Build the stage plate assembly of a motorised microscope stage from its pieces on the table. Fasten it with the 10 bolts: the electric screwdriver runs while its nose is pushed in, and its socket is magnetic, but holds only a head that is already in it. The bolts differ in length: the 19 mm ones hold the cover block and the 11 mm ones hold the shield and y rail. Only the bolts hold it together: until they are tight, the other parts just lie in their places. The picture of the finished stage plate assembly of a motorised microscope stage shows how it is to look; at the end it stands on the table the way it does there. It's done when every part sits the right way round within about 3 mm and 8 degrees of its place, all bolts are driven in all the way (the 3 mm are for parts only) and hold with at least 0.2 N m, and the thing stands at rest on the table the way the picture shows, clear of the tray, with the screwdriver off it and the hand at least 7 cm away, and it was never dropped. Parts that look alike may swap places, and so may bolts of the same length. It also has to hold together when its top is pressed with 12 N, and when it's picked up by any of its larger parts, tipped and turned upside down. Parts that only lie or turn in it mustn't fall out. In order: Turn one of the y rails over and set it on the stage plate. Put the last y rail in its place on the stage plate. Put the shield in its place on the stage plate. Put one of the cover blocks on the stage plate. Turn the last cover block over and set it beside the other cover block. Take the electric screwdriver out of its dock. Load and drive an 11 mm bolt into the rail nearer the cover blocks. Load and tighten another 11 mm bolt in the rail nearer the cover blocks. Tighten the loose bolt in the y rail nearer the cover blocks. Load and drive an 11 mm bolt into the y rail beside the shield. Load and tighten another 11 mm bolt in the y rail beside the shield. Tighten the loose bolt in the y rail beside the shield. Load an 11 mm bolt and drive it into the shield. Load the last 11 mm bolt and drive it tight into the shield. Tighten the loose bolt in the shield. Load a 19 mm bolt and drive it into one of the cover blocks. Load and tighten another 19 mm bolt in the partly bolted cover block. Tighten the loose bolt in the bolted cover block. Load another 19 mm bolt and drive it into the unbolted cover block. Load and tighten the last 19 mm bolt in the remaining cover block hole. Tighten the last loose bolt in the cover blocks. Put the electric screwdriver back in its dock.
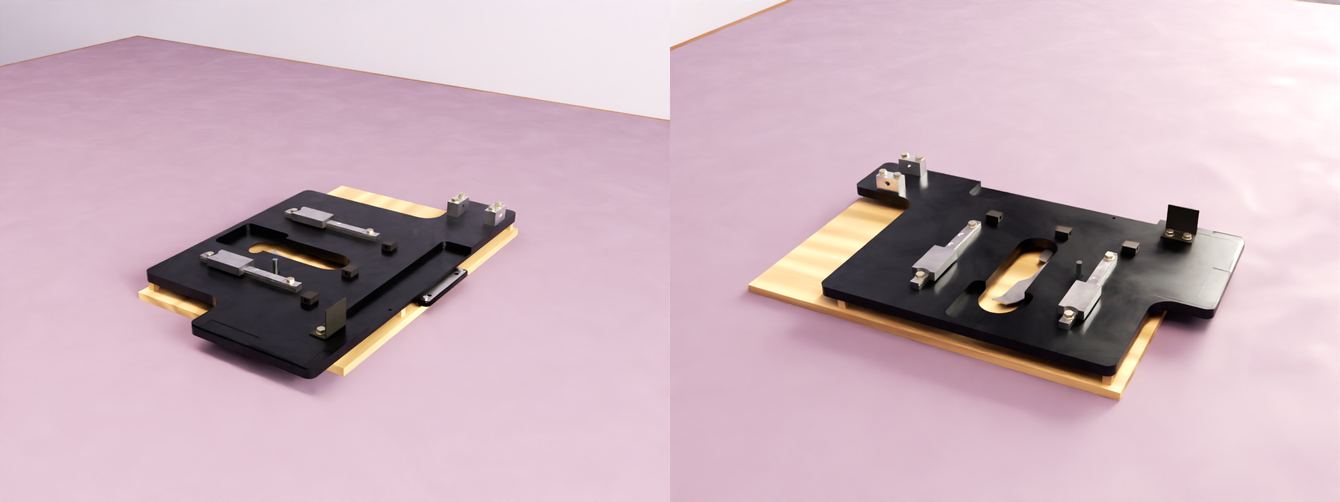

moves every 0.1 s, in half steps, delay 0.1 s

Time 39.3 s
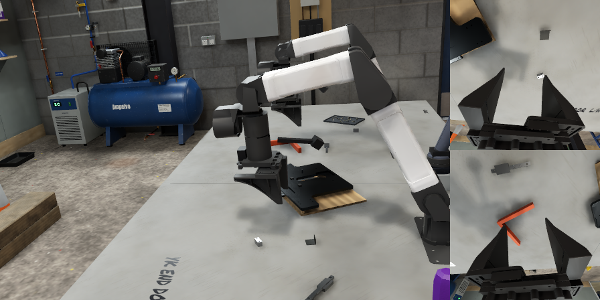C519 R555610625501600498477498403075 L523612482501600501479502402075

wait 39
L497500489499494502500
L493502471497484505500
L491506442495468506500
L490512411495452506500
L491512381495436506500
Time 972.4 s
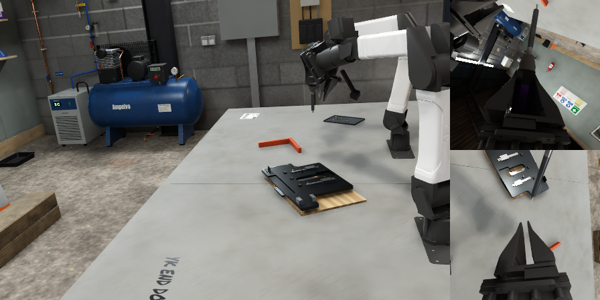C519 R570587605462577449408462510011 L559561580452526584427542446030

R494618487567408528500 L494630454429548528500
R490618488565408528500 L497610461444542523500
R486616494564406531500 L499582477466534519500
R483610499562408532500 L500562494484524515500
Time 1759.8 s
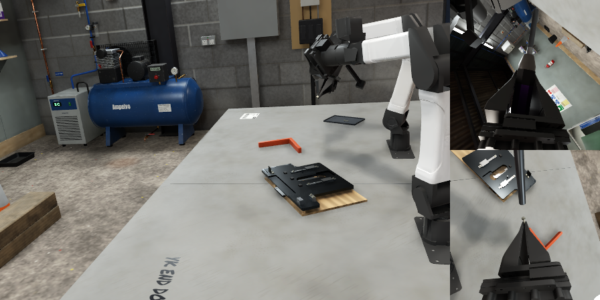C519 R567584610449572452415468542002 L564551584449508586439567458030

hold
hold
R504492486489504497500
hold
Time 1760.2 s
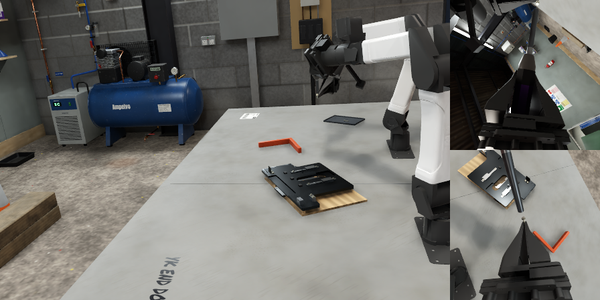C519 R567582608449570450417476551002 L564551584449508586439567458030

hold
hold
hold
hold
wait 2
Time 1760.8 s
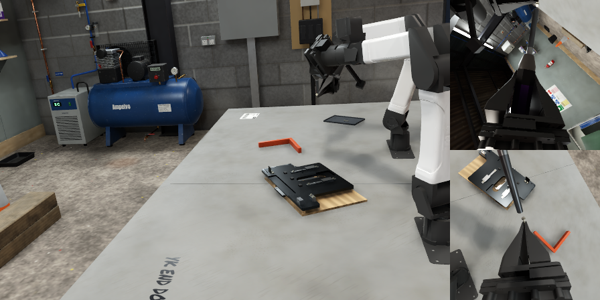C519 R567582608449570449418477552002 L564551584449508586439567458030

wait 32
L500454508
L502440512524500503500
L505422515528504504500
L506418519531504505500
L506418521
hold
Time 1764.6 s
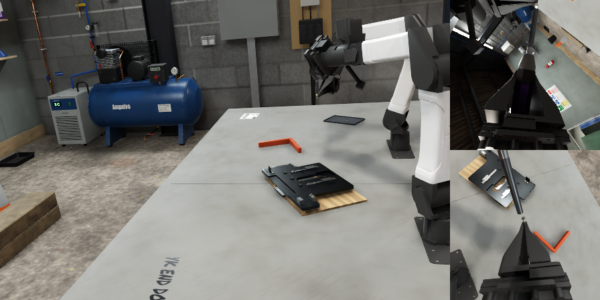C519 R567582608449570449418477552002 L564552585450508586439567458030

L507414517
L507412515
hold
hold
hold
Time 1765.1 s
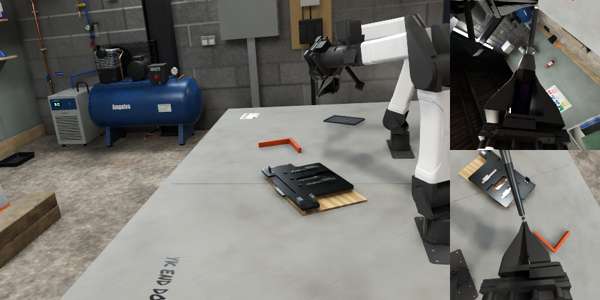C519 R567582608449570449418477552002 L564552586450508586438567458030

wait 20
R505494488
hold
hold
hold
hold
R503494489
R498492488
R497490489
hold
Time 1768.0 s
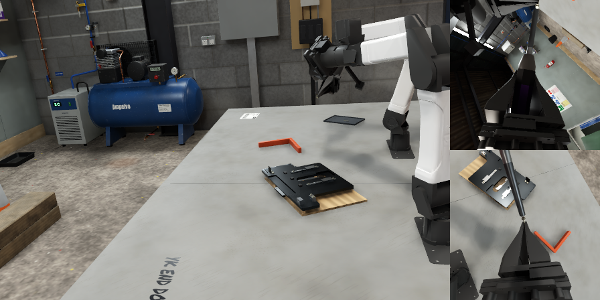C519 R567582608449570449418478552002 L564552586450508586438567458030

R495490491494500502500
hold
hold
hold
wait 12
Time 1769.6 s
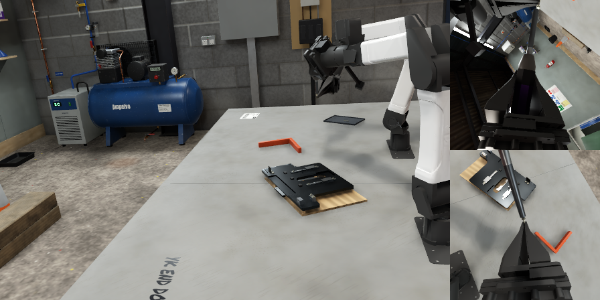C519 R567582607450570449418479552002 L564552586450507586438567458030

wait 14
R497490497495500506500
R498490501496498507500
R499488502
hold
R498492501498498507500
R498492501
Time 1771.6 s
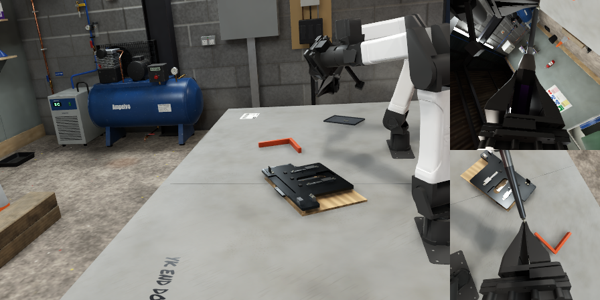C519 R567582608449569449418478552002 L564552586450507586438567458030

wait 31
R500492500
hold
hold
R500490500497500505500
hold
hold
hold
hold
hold
hold
hold
hold
hold
hold
hold
hold
hold
hold
hold
hold
hold
hold
hold
hold
hold
hold
hold
hold
hold
hold
hold
hold
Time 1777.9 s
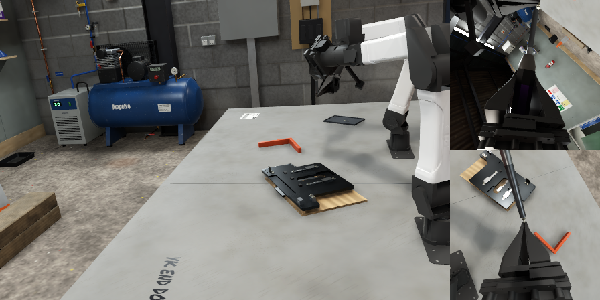C519 R567582608448569449418478553002 L564551586450507586438566458030

hold
hold
hold
R498492501497500503500 L506422505527502506500
R498492499494502502500 L505426496524500510500
L505428494522500510500
R498492499494502500500 L504428493
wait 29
R497490497494502502500
R498486492493500504500 L507426494
R499482490493498506500 L507424494525500507500
R498478488492496509500
R498478488492496509500 L507426494
R498478488492496509500 L507430494523500506500
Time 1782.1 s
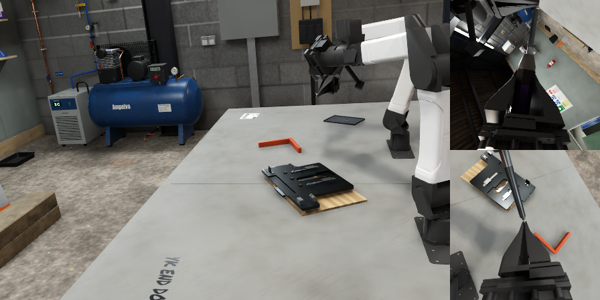C519 R567581608448568448418478553002 L564551586450507586438566458030

R498478488 L507436496521502506500
R498478488492498509500 L507440496520502504500
R498476488 L510442497
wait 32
R498476488 L510446497518502505500
R499468484489496512500 L513464500513506502500
R499454475482492516500 L521494506504510499500
R505416453467486529500 L539560513483518493500
R508388437455480539500 L555608515469524486500
R505416455467486529500 L541556511483516493500
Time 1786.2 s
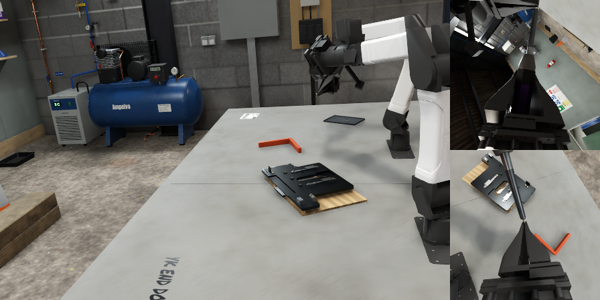C519 R567580607448567446418478552002 L564552586450507587437566459030

R501456477484494515500 L521488502504506499500
R499478490494498508500 L514462498513504502500
R497488497499500504490 L512448498518502503500
R498492499 L512448498
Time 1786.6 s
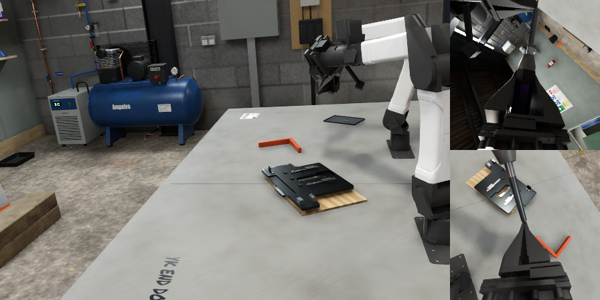C519 R567579606448564444418478552001 L564552586450508586438566458030

L512448498
R497490497499500504506
hold
hold
hold
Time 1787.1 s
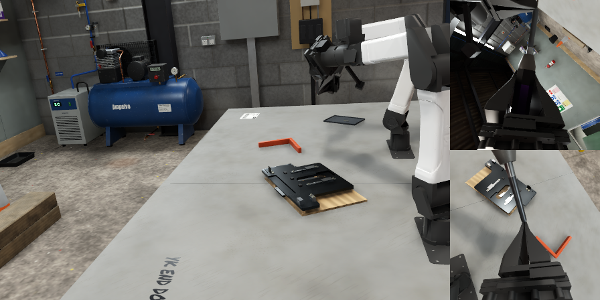C519 R567579607448565445418478553002 L564552586450507586438566458030

hold
hold
hold
hold
hold
hold
hold
hold
hold
hold
hold
hold
hold
hold
hold
hold
hold
hold
hold
hold
hold
hold
hold
hold
hold
hold
hold
hold
hold
hold
hold
hold
hold
R498492499499500502500 L514446498518502505500
R499500502500502500500 L511436495523502506500
R500508506503502497500 L508426493525500505500
R501514510507504496500
R502520512508504493500 L508426493
R502520512
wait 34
R501516510507502494514
R500512506503502497509
R499506502500500500500
R499504502498500501500
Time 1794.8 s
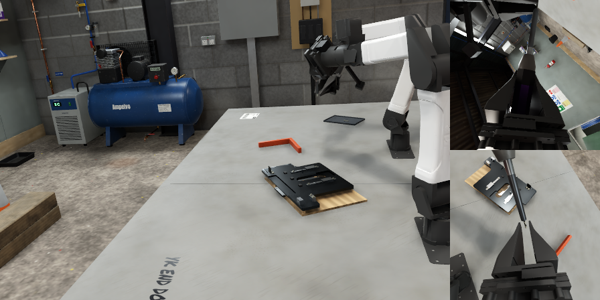C519 R567580607448566446418478553011 L564552586450507586438566458030

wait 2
L506412486525502507500
L504386465526502511500
R504494505496500501500 L493384443522500512500
R511474516495500504500 L474410420508496514500
R515462523499492504500 L453440399497492518500
R515460523511478503500 L424472387485488521500
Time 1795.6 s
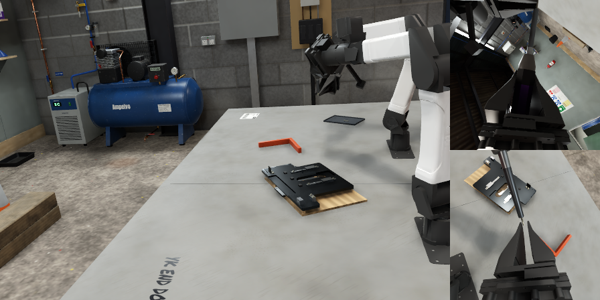C519 R567580607448566446418478553011 L563550583450507586437565458030

R497474505526458505500 L414508380473484523500
R470508478542436506500 L416542379465486521500
R446548452554420507500 L428556378458488519500
R424578427563410508500 L439554374457490517500
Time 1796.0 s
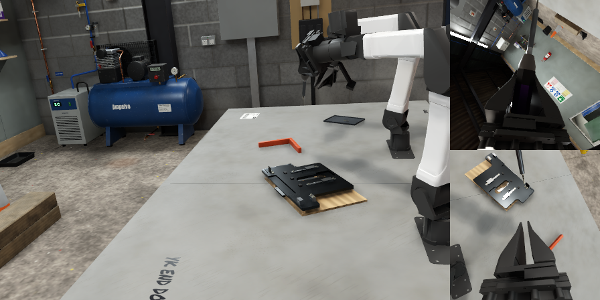C519 R566575610451568445414472542011 L550549567441512580437556446030

R413592418567410513500 L451542371459492517500
R404596416567412522500 L460530368461494516500
R401594415565418528500 L466528366463496515500
R402590410562422532500 L470532367462496512500
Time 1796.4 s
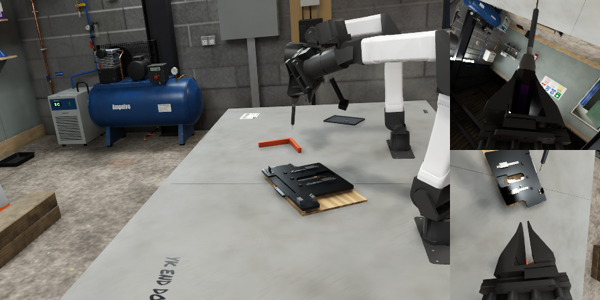C519 R556585596474580446406466495011 L540562550435528570441539429030

R408588402558424535500 L475540368459498508500
R418586393554428534500 L481546368458498506500
R428584386550430535500 L489546372459500504500
R437582381546434536500 L498546382463502503500
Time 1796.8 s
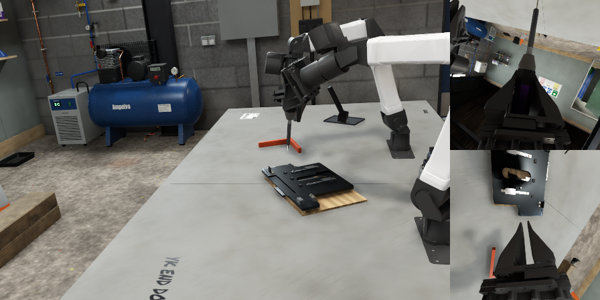C519 R546596580482589457420462453011 L534569531430540560445524420030

R444580375543436537500 L504544403471504502500
R448578369540438536500 L502540437483506507500
R452574368536442535500 L501538468
R456568373531452533500 L501534489499508511500
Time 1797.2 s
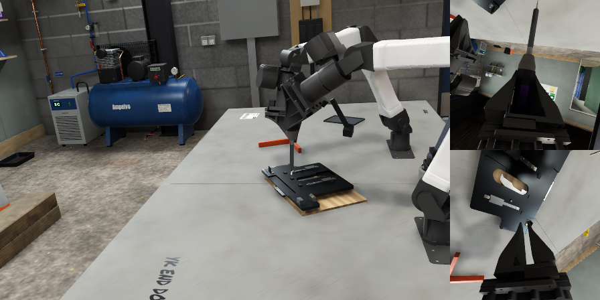C519 R541607561483593468445464425011 L533578515430551550448511415030

R462560386523464527500 L497520505
R467552403 L489496512
R469544419510490514500 L486474515
R473536431
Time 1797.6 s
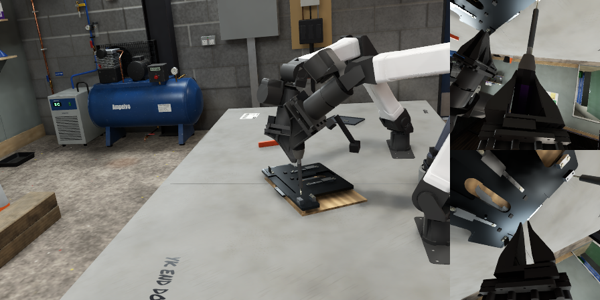C519 R538615542479594474466468412011 L535590512434558547447508416030

R475530445 L482454516
R479524458
R483520470501506504500
hold
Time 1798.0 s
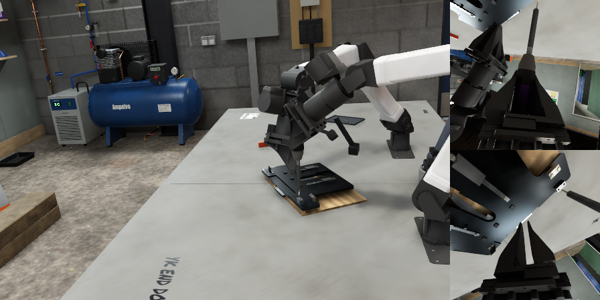C519 R536619534477594475470469410011 L535589512433556548447508416030

hold
hold
hold
hold
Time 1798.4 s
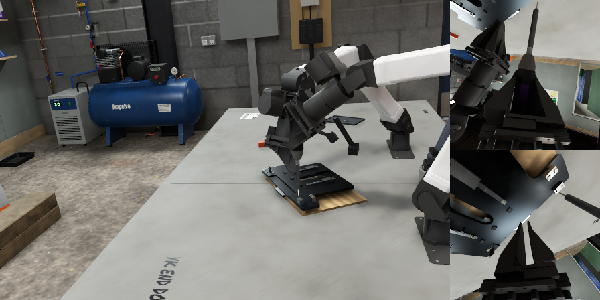C519 R536620533477594476469469410011 L535589512432556548447508416030

hold
hold
hold
hold
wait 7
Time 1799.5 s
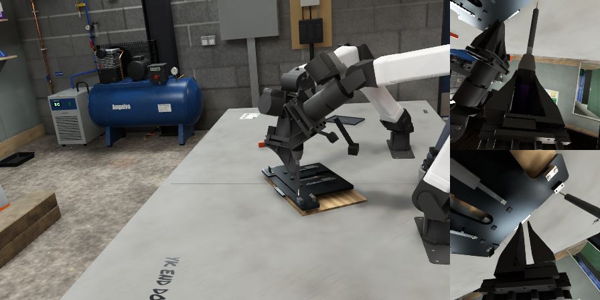C519 R536620533477594476468469410011 L535589512432556548447508416030

hold
hold
hold
hold
hold
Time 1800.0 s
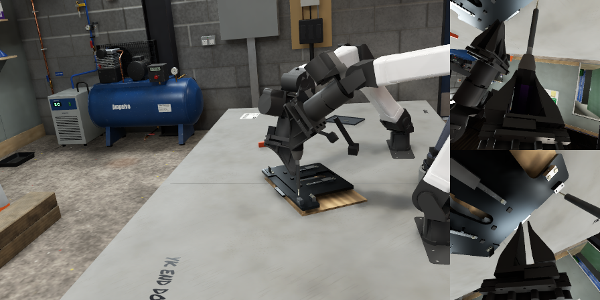C519 R536620533477594476468469410011 L535589512432556548447508416030

hold
hold
hold
hold
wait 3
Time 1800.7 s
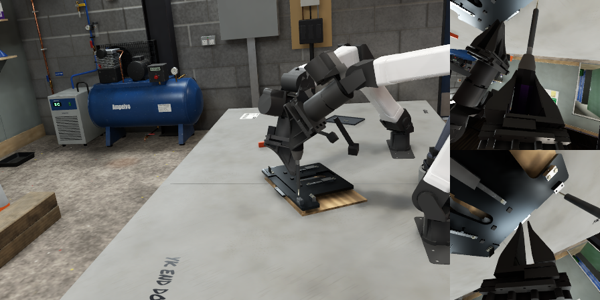C519 R536620533477594476469469410011 L535589512432556548447508416030

hold
hold
hold
hold
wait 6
